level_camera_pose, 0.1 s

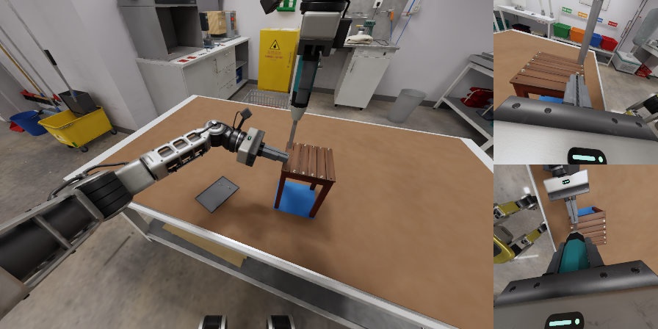R 113 127 341, 0 100 0, 27 0 96, 34. L 103 304 343, 94 18 -29, -29 0 -96, 2. Base. Head 0 44. Camera 529, 0 70 72, 100 0 0
R528532335500600500527500596034 L526576336594518471471500404002 B500500500 E500500

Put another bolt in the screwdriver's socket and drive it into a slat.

R528532335500600500527500596001 L526576336594518471471500404000
